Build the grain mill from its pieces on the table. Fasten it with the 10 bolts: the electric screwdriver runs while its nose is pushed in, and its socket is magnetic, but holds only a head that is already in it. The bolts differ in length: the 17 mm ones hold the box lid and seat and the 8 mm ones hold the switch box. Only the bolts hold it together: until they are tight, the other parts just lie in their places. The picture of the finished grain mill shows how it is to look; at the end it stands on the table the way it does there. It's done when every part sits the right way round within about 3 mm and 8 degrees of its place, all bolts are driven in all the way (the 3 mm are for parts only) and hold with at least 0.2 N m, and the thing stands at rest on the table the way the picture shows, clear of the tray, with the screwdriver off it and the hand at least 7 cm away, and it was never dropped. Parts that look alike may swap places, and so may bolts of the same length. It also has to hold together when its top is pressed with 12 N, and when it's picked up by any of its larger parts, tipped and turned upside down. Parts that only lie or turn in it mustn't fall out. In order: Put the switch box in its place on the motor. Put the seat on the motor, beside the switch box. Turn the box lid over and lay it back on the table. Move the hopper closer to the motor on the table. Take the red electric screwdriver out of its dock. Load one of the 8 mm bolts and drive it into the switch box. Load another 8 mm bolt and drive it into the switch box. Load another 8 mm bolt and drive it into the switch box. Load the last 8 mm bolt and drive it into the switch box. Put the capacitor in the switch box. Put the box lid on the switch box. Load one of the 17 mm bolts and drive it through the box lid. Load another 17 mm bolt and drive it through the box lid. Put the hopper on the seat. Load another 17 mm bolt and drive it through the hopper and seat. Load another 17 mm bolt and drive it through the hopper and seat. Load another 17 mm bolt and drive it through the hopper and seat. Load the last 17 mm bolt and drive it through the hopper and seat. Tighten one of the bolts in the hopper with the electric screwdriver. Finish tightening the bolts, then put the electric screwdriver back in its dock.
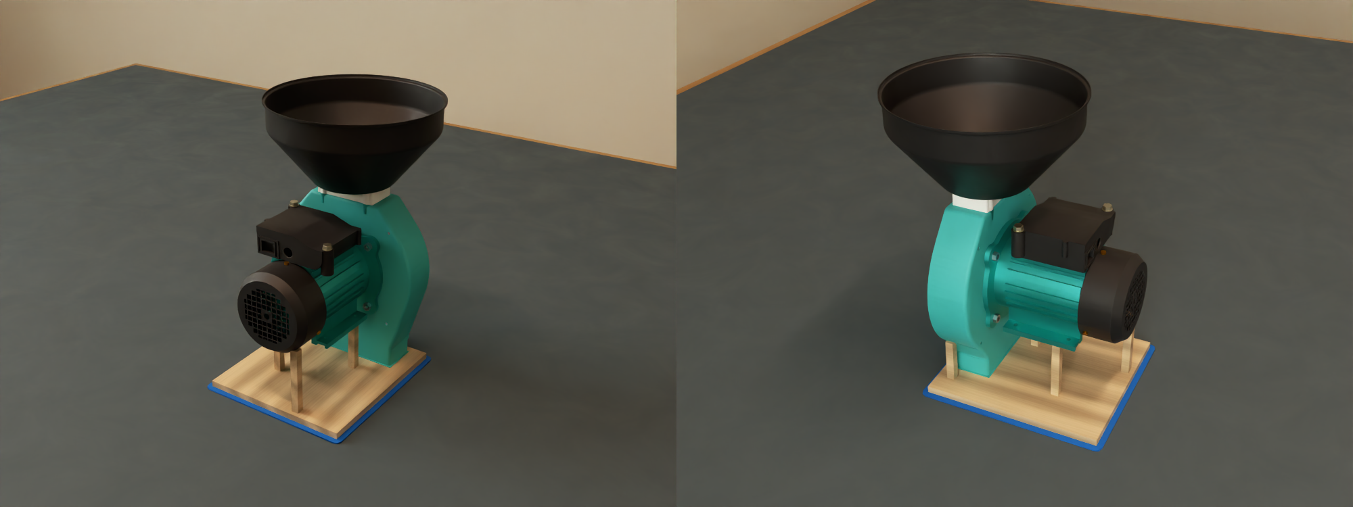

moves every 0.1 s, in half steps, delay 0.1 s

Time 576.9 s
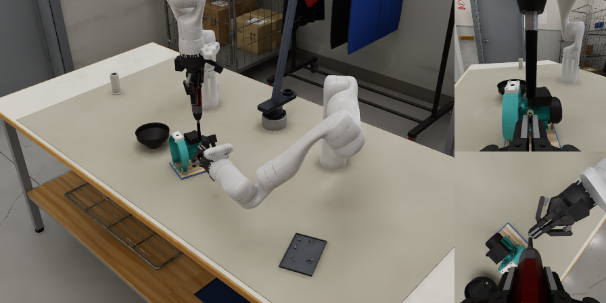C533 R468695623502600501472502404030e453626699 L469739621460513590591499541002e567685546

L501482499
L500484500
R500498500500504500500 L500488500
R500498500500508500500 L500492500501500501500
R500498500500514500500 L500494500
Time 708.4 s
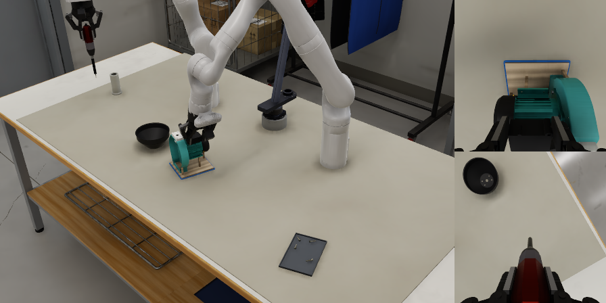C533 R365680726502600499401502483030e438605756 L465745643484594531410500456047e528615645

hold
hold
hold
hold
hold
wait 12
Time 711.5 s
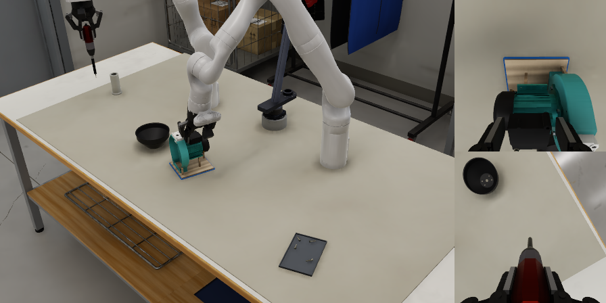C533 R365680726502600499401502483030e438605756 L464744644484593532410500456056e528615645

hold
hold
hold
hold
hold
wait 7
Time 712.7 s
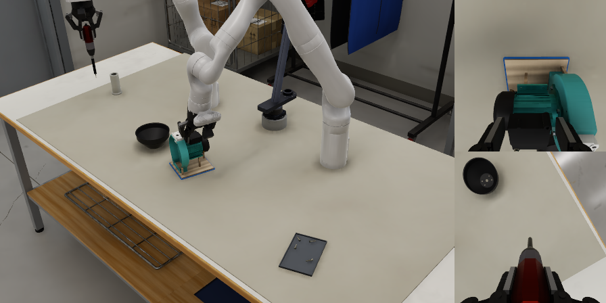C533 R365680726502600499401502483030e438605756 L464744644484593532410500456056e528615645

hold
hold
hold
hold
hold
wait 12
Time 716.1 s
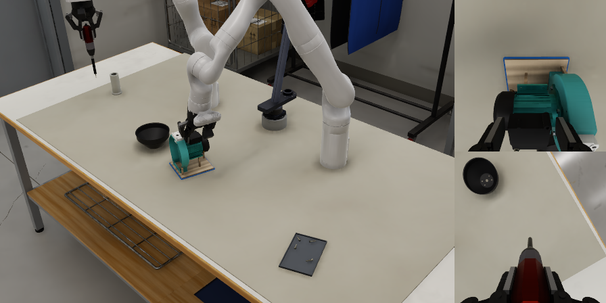C533 R365680726502600499401502483030e438605756 L464744644484593532410500456056e528615645

hold
hold
hold
hold
hold
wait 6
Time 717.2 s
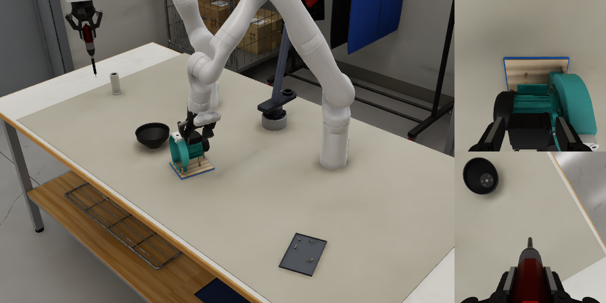C533 R365680726502600499401502483030e438605756 L464744644484593532410500456056e528615645

hold
hold
hold
hold
hold
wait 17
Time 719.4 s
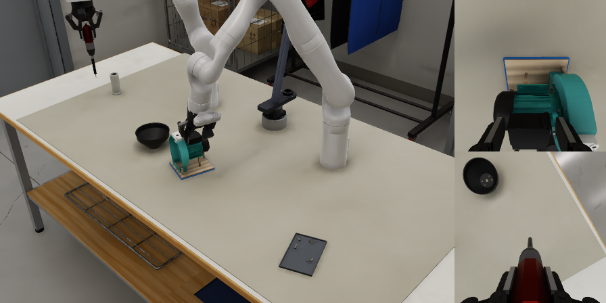C533 R365680726502600499401502483030e438605756 L464744644484593532410500456056e528615645

hold
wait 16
R503498497 L500498500
R510498493500498500500 L501494499
R520500483500492500500 L501484499
R531502471500488500500 L501474496
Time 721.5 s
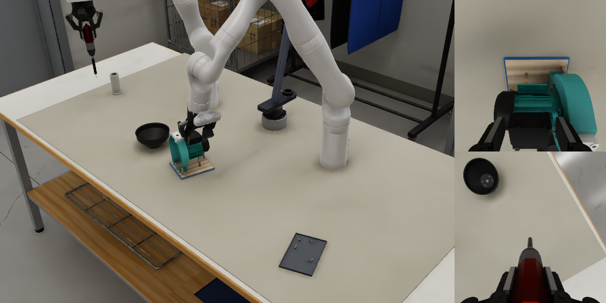C533 R366680726502600499402502482030e438604756 L465743644484593532410500456056e528615646

R545504460500484500500 L506462491499504501500
R557506447500482500500 L517454483496508501500
R566508441500478500500 L531452474494516503500
R571510438500476500500 L543454461490524504500
R574508438500474500500 L556460448487532504500
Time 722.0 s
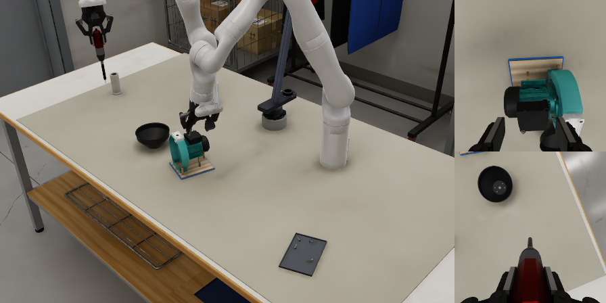C533 R378682714502600499405502468030e444603756 L468734641484594531408497461056e536611645

R575506434499474499500 L566464438485540504500
R575508434500474497500 L571470433482544505500
R575508434500474500500 L573472431482546505500
R575508434500474500500 L573474431482548502500
R575506434499476499500 L575474431483548500500
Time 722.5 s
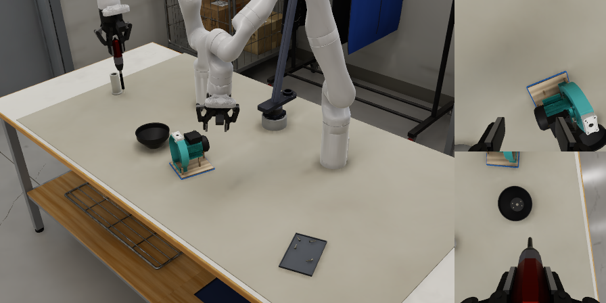C533 R397684698502600500415502447030e450602755 L485724625488597522401489496056e551605643

R574506432499476499500 L577472432483548500500
R573510431499474499500 L577470430483548500500
R571512433500474500500 L574470432484548499500
R568508435500476500500 L571470435484546496500
R570508437499476499500 L568472438486544495500
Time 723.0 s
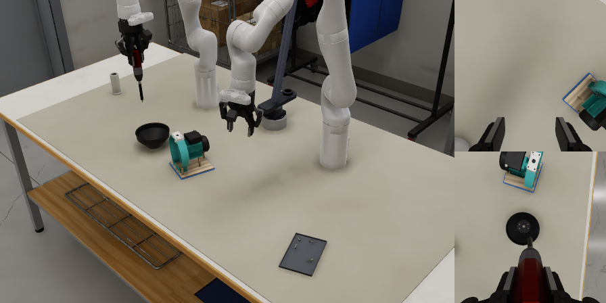C533 R416687680502600501430502429030e450602750 L504717606494599511409490540056e564601642

R571510438499474499500 L561474440487540496500
R574510435497474500500 L554478447490534496500
R575510434497474500500 L543484458493528496500
R575510434499476499500 L531490471494520497500
R574512432500476500500 L514494486
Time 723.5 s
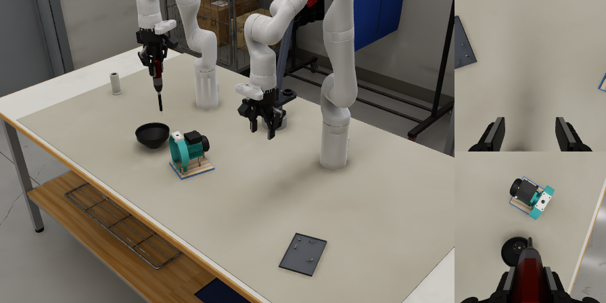C533 R437690661502600500449501414030e449605738 L520710591500600502429498570056e573600642

R573512434500476500500 L504498496499502499500
R571516438500476500500
R563520447499480499500
R550520457497484500500
R533520468497488500500
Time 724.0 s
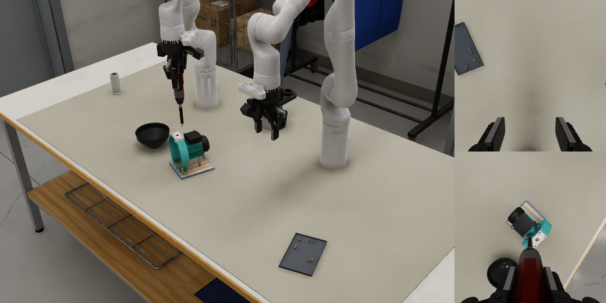C533 R454694647503600501466502406030e449610725 L521710590500600501430499572056e573600642

R520520483
R510518493500496500500
hold
hold
hold
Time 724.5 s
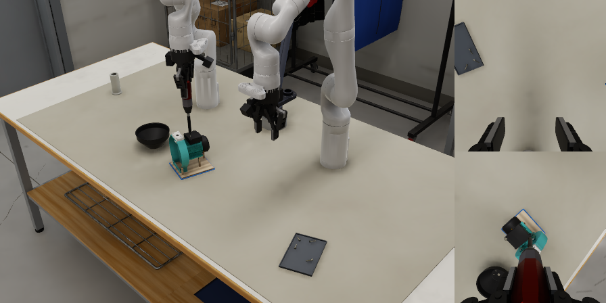C533 R459699642502600501473501404030e450612720 L521710590500600501430499572056e573600642

hold
hold
hold
hold
hold
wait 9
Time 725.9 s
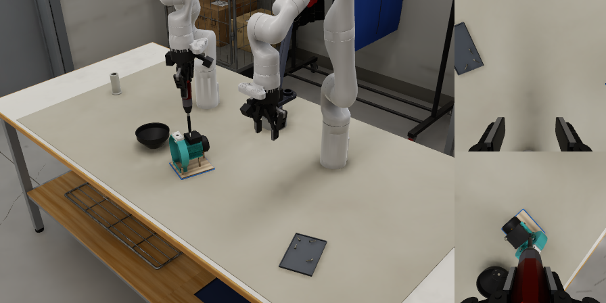C533 R459699642502600501472501404030e450612720 L521710590500600501430499572056e573600642

hold
hold
hold
hold
hold
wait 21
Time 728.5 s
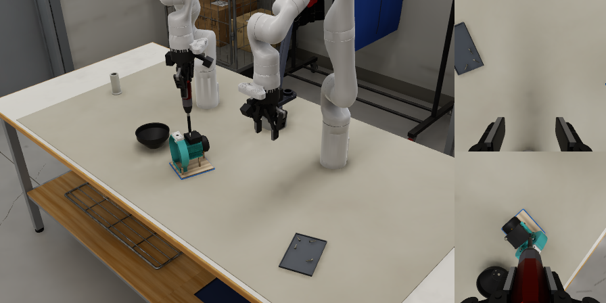C533 R459699642502600501472501404030e450612720 L521710590500600501430499572056e573600642

hold
hold
hold
hold
hold
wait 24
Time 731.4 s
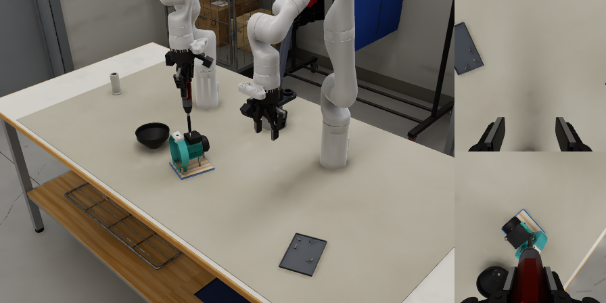C533 R459699642502600501472501404030e450612720 L521710590500600501430499572056e573600642

hold
hold
hold
hold
hold
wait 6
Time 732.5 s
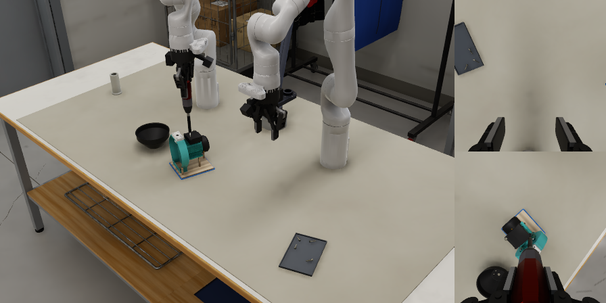C533 R459699642502600501472501404030e450612720 L521710590500600501430499572056e573600642

hold
hold
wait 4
R500500500
R500502500
R499506501
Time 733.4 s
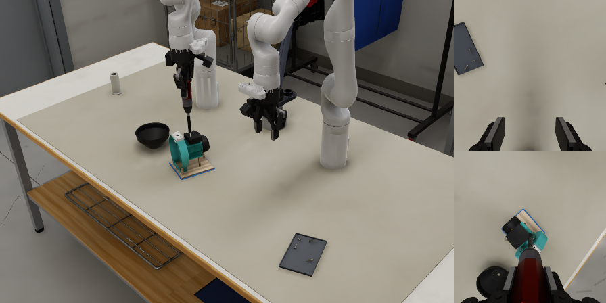C533 R459699642502600500472501404030e450612720 L521710590500600501430499572056e573600642

R499508501
R499510501
R500510500
R500510500
R499506501
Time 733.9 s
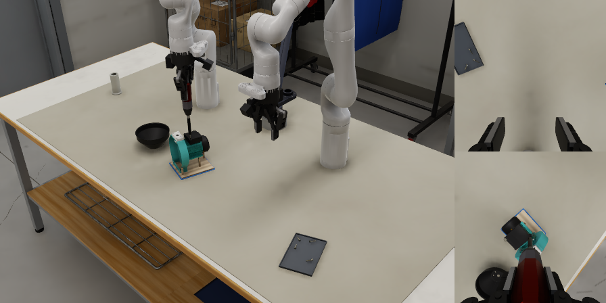C533 R459702642502600501472501404030e449612720 L521710590500600501430499572056e573600642

R499504501
R500502500
hold
R500500500
hold
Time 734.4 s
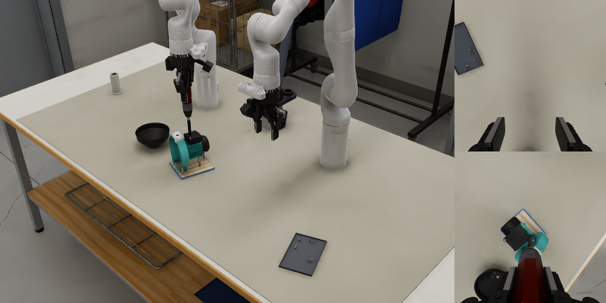C533 R459703643502600500472501404030e449612720 L521710590500600501430499572056e573600642

hold
hold
hold
hold
hold
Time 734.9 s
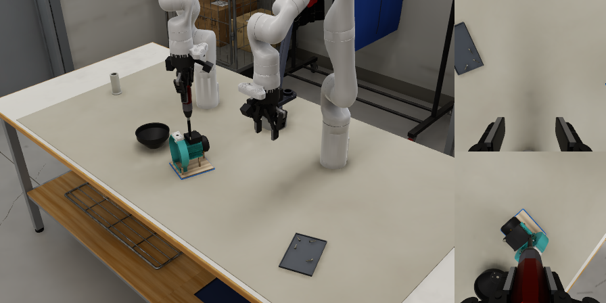C533 R459703643502600500472501404030e449612720 L521710590500600501430499572056e573600642

hold
R500500500
R500504500
R500506500
R500508500
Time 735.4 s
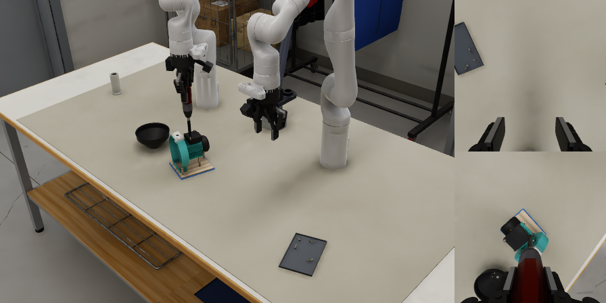C533 R459704643502600500472501404030e449612720 L521710590500600501430499572056e573600642

R500510500
R500510500
R500512500
R499514501
R499514501
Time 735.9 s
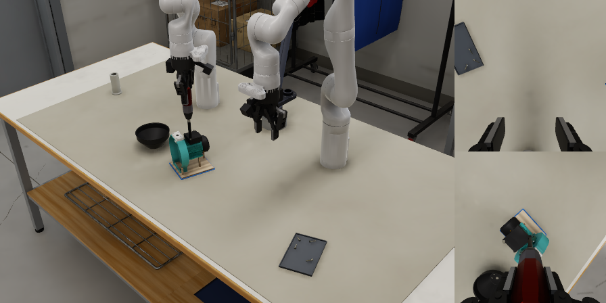C533 R459705642502600501472501404030e449612720 L521710590500600501430499572056e573600642

hold
hold
hold
hold
hold
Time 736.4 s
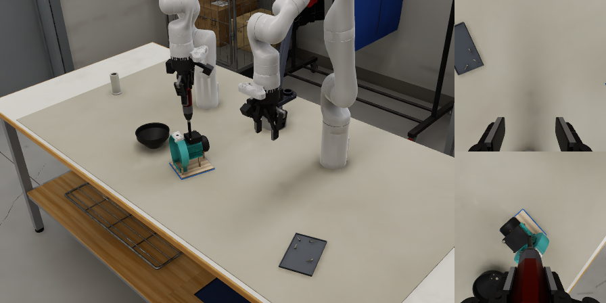C533 R459706643502600500472501404030e449612720 L521710590500600501430499572056e573600642

hold
hold
hold
hold
hold
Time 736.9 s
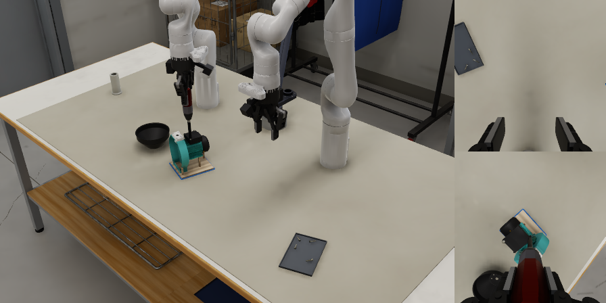C533 R459706643502600500472501404030e449612720 L521710590500600501430499572056e573600642

hold
R500510500
hold
hold
hold
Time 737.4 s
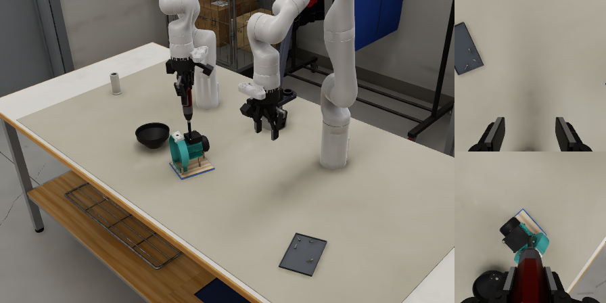C533 R459706643502600500472501404030e449612720 L521710590500600501430499572056e573600642

hold
hold
hold
hold
hold
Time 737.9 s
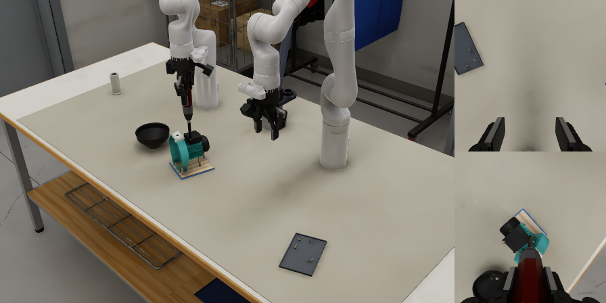C533 R459706643502600500472501404030e449612720 L521710590500600501430499572056e573600642

hold
hold
hold
hold
hold
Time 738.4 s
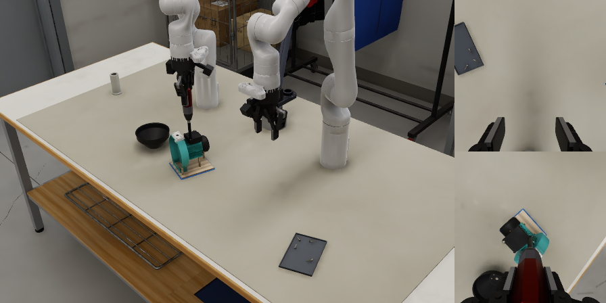C533 R459706643502600500472501404030e449612720 L521710590500600501430499572056e573600642

hold
hold
hold
hold
hold
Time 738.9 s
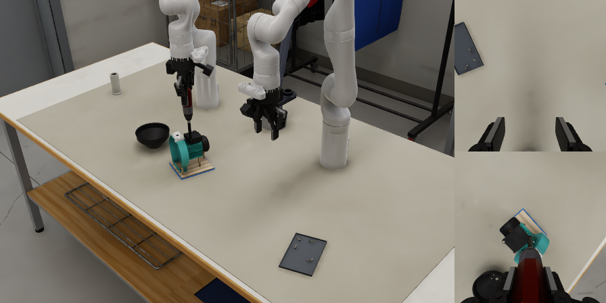C533 R459706643502600500472501404030e449612720 L521710590500600501430499572056e573600642

hold
hold
hold
hold
hold
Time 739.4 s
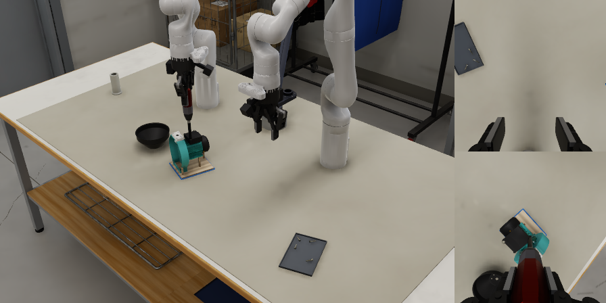C533 R459706643502600500472501404030e449612720 L521710590500600501430499572056e573600642

hold
hold
hold
R500510500
hold
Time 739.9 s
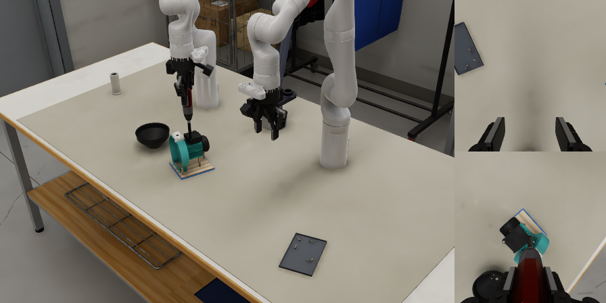C533 R459706643502600500472501404030e449612720 L521710590500600501430499572056e573600642

hold
hold
hold
hold
R499510501
